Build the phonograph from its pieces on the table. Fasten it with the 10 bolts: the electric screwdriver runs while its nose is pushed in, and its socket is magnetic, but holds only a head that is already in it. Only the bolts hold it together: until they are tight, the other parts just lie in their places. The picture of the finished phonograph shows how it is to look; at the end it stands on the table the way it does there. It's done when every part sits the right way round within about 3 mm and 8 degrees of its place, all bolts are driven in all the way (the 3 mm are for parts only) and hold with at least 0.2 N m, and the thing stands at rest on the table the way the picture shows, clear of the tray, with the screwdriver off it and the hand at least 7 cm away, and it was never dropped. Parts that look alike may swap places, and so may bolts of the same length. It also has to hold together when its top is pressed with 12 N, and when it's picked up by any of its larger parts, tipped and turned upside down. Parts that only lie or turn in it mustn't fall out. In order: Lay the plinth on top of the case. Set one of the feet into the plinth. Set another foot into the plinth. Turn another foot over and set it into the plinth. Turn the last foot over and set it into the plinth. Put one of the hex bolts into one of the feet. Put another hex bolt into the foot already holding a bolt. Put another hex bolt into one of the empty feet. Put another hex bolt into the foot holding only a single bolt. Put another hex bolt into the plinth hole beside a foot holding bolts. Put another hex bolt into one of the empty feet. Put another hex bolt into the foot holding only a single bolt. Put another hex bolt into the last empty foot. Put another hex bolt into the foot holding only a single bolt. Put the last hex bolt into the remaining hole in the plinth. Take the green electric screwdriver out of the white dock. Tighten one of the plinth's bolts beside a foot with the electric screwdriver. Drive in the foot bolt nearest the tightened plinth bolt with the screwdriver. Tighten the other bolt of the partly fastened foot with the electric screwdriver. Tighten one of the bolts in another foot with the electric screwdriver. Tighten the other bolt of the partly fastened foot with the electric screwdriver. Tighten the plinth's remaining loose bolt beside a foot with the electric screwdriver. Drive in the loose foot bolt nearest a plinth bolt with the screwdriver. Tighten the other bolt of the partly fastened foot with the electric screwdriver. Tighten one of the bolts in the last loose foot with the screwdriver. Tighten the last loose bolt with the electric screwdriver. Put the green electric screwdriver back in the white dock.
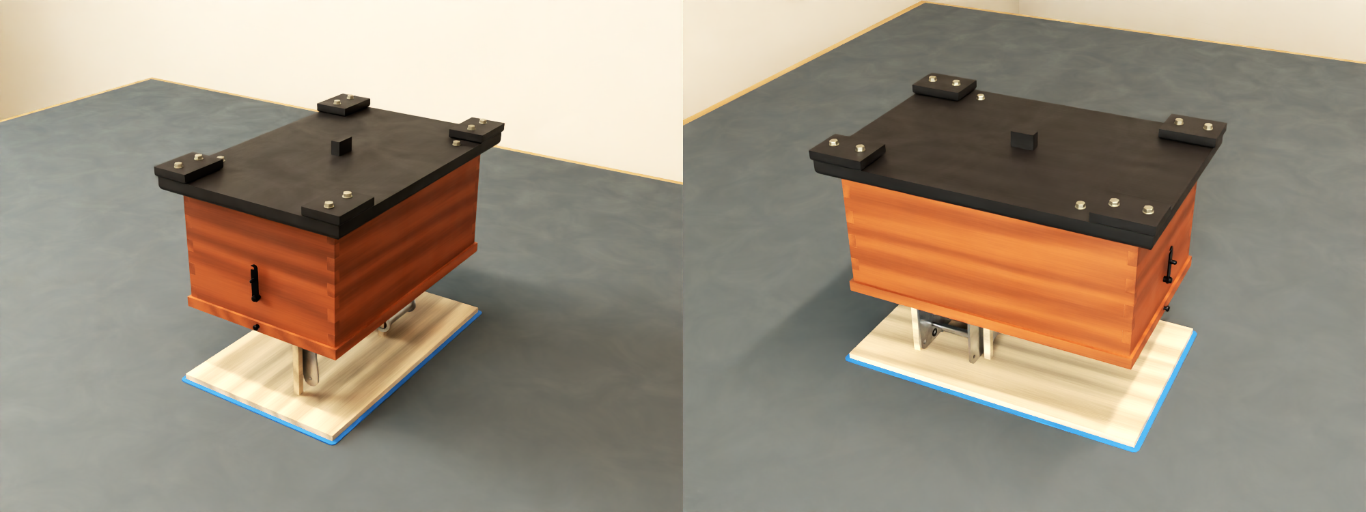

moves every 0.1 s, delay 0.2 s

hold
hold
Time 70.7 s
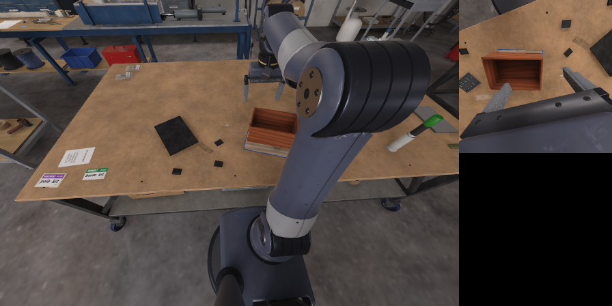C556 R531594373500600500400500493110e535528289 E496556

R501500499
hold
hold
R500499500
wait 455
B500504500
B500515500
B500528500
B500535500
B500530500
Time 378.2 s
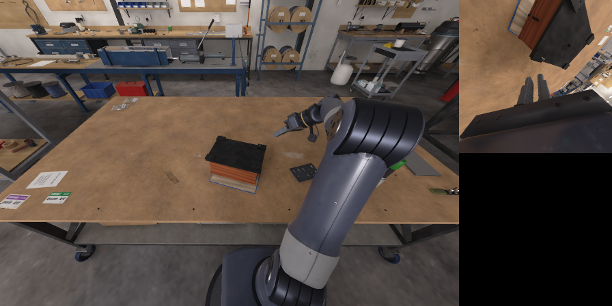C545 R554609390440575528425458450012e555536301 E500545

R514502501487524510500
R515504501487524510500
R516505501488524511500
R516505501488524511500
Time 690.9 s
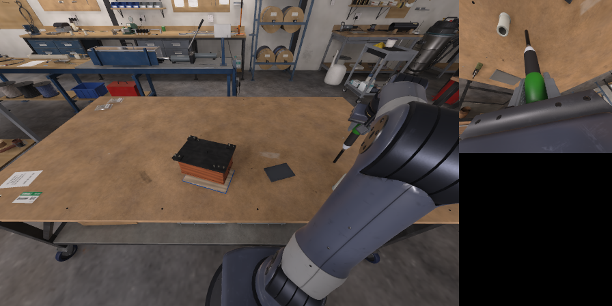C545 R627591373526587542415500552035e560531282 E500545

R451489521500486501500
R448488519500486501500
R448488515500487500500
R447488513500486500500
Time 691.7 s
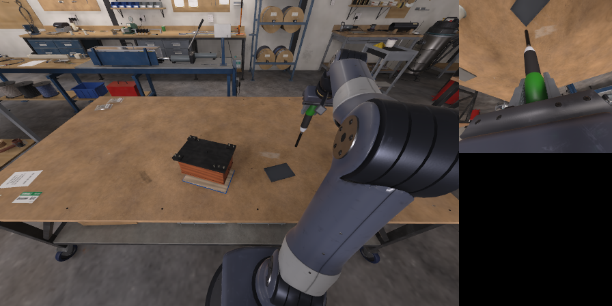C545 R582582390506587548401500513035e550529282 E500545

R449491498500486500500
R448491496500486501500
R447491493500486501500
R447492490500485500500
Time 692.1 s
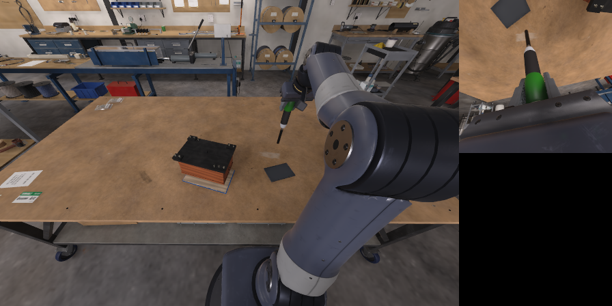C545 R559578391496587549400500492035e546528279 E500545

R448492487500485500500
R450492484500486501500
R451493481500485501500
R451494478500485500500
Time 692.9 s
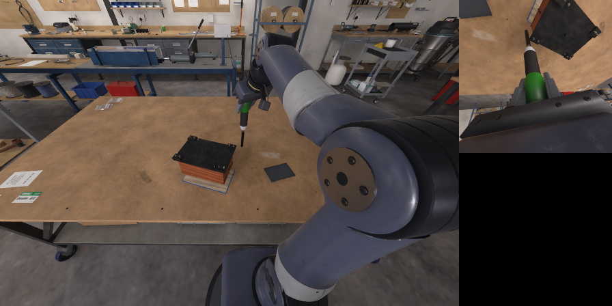C545 R513573378475587543414500450035e540527270 E500545

R460500469500485501500
R468502471500487500500
R476503476500490500500
R483504483500493501500
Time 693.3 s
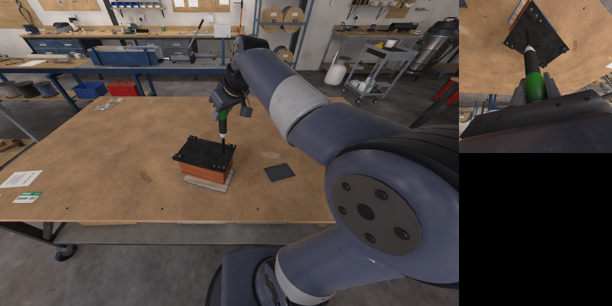C545 R493573365466587536427500431035e540526264 E500545

R491505491500496501500
R497505496
R500502498
R501500499
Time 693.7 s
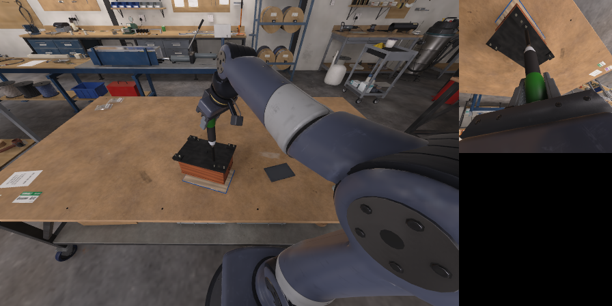C545 R485575358462587532435500424035e541526261 E500545

hold
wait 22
R501500500
R502505501
R502509501
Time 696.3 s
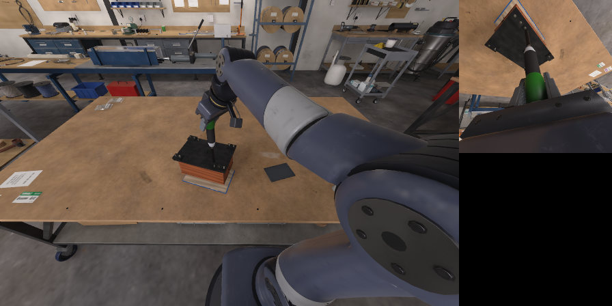C545 R485576357462587532436500424035e541526261 E500545

R502511500
R501510500
R501507499
R501506499
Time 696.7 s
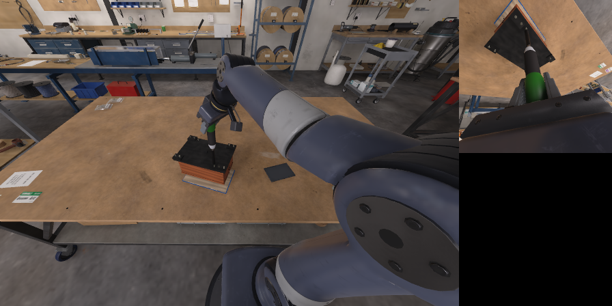C545 R485580358462587532436500424035e541526262 E500545

R501505499
R501505500
R501507500
hold
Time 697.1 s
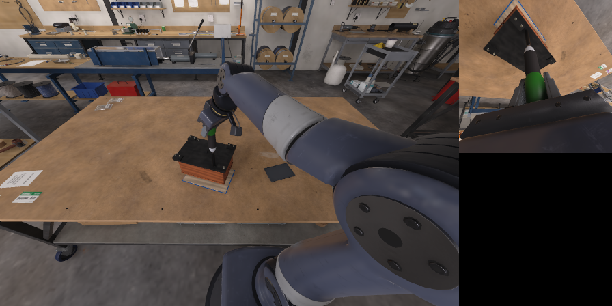C545 R485583358461586532436500424035e541526262 E500545

hold
hold
R500505500
hold
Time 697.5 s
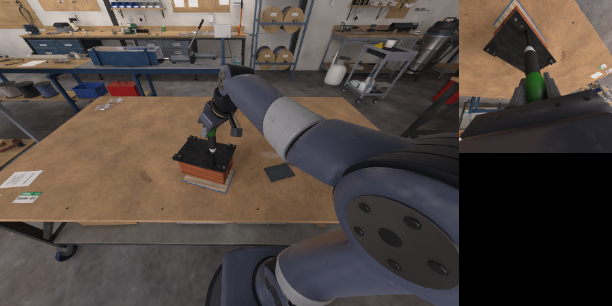C545 R485584358461586532436499424035e541526262 E500545

R501505500
R501505500
hold
hold
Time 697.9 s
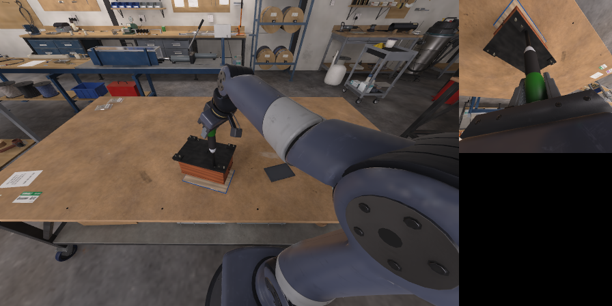C545 R485584358461586532436500424035e541526262 E500545

R500505500
hold
hold
hold
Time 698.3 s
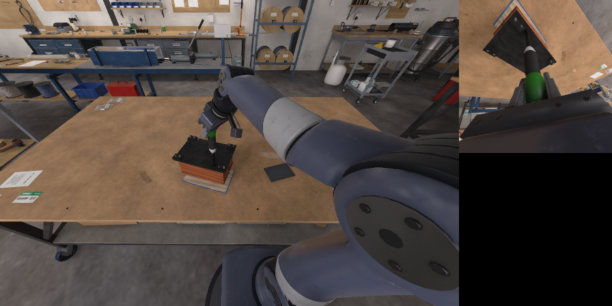C545 R485584358461586532435500424035e541526262 E500545

hold
hold
hold
hold
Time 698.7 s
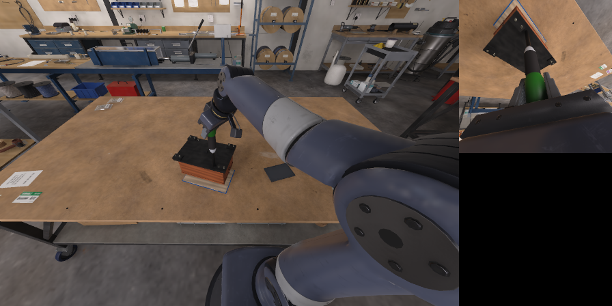C545 R485584358461586532436500424035e541526262 E500545

hold
R501505500
hold
R501505500
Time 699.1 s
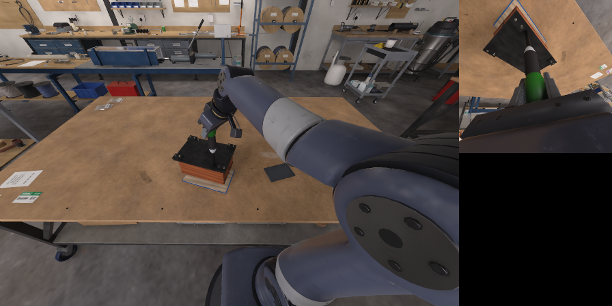C545 R485584358461586532436500424035e541526262 E500545

hold
R500506501
hold
hold
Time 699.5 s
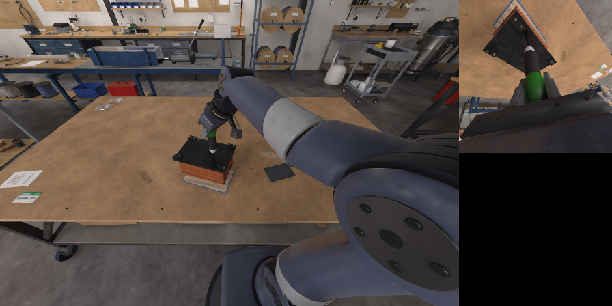C545 R485584358461586532435500424035e541526262 E500545

R501505500
hold
hold
R500506500
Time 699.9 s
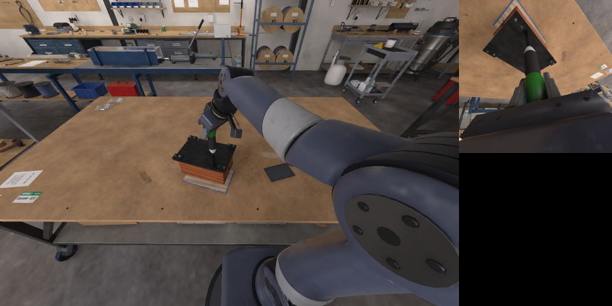C545 R485585358461586532436499424035e541526262 E500545

hold
hold
hold
hold
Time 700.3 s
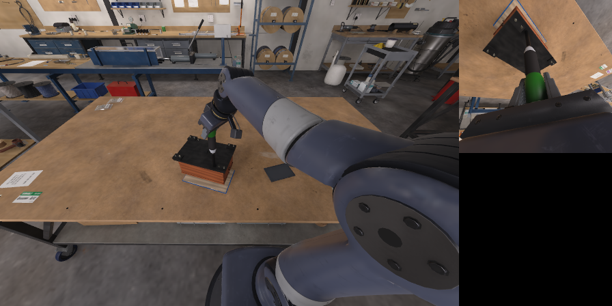C545 R485585358461586532435500424035e541526262 E500545

hold
hold
hold
R501506500
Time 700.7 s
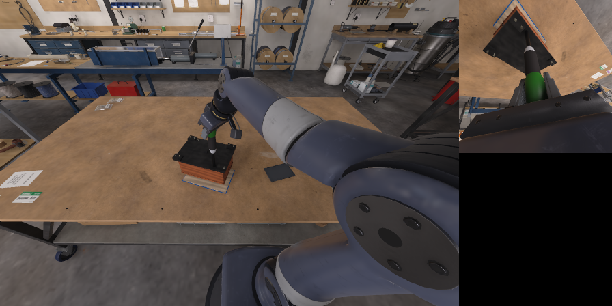C545 R485585358461586532435500424035e541526262 E500545

hold
hold
hold
hold
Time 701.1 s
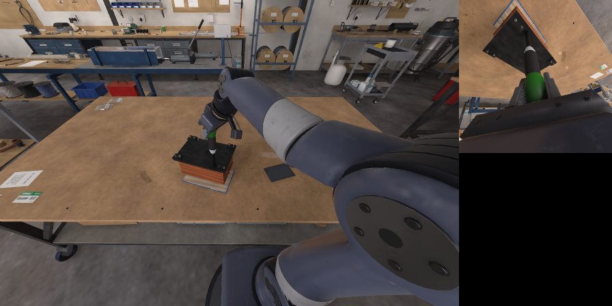C545 R485585358461586532435500424035e541526262 E500545

hold
hold
hold
R501506501
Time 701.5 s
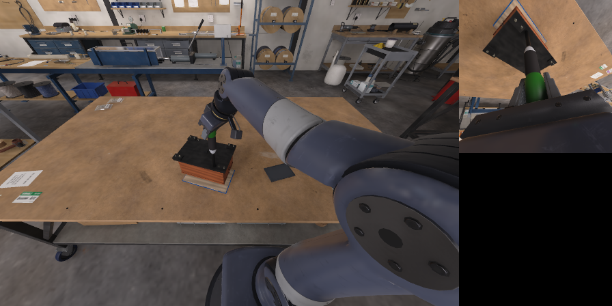C545 R485585358461586532436500423035e541526262 E500545

hold
hold
hold
hold
hold
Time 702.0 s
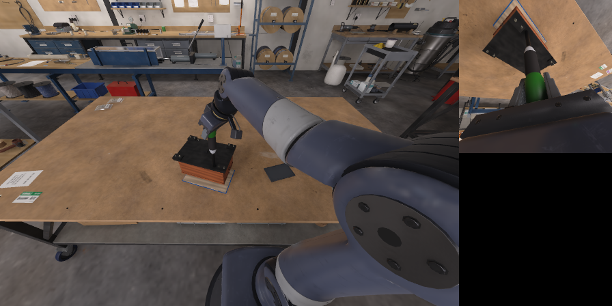C545 R485585358461586532436499424035e541526262 E500545

hold
R500505500
hold
hold
R501506500
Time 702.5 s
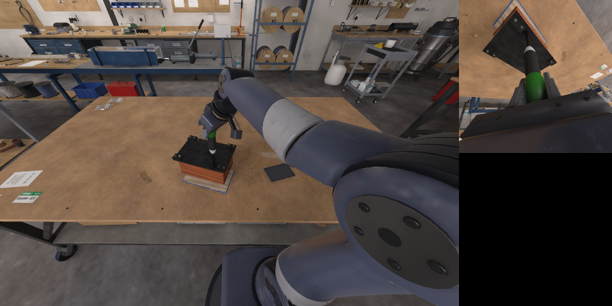C545 R485585358461586532435500424035e541526262 E500545

hold
hold
hold
hold
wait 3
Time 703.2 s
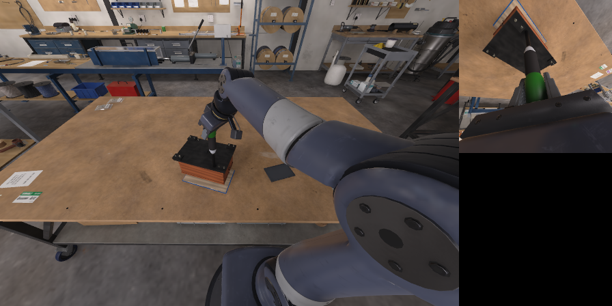C545 R485585358461586532435500424035e541526262 E500545

hold
R500504501
R500501501
R501496500
R501489500
R502484499
R504480498
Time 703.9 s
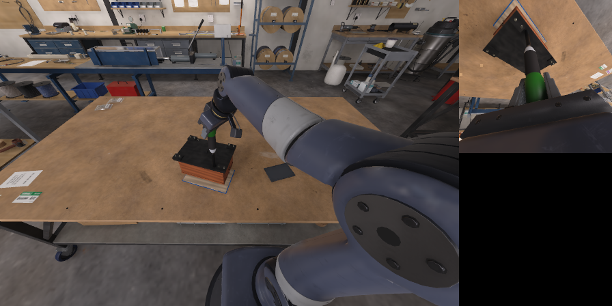C545 R485584358461586532436499424035e541526262 E500545

R507483497
R511487496
R512491495499500499500
R509493496
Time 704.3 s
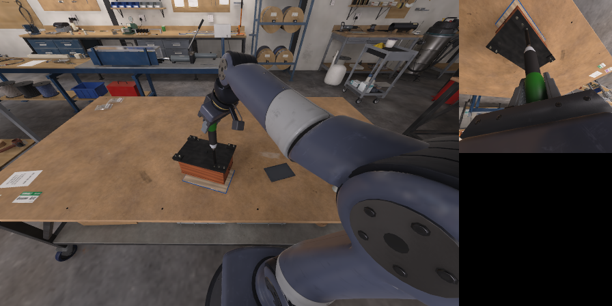C545 R486577357462587532436500424035e542526260 E500545

R506496497500499500500
hold
hold
hold
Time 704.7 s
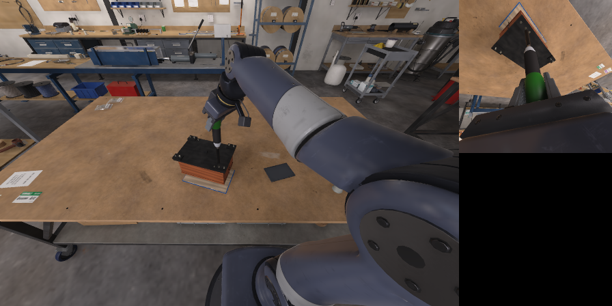C545 R490575356462587531436500423035e542526258 E500545

hold
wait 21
R501502500
R500506500
R500508500
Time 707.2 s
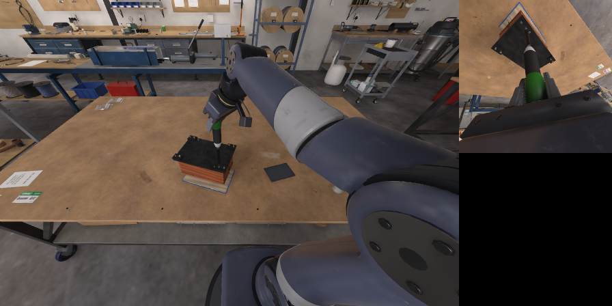C545 R490575356462587531436500423035e542526258 E500545

R501509500
R501508500
R501507500
R501506499
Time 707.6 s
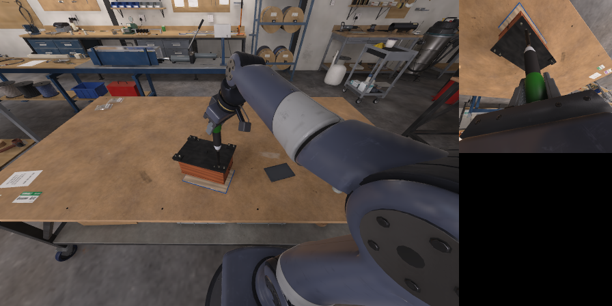C545 R490579356462587531436500423035e542526259 E500545

R501506499
R501506500
R501505500
hold
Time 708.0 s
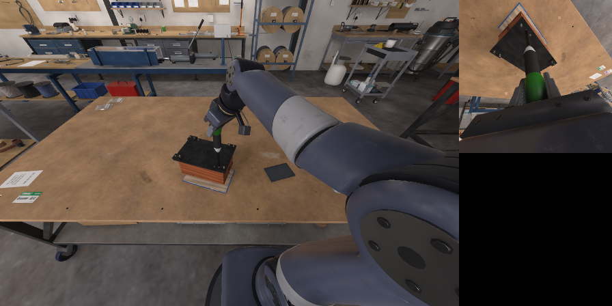C545 R490581356462587532436500423035e542526259 E500545

hold
R500504500
R501505500
hold
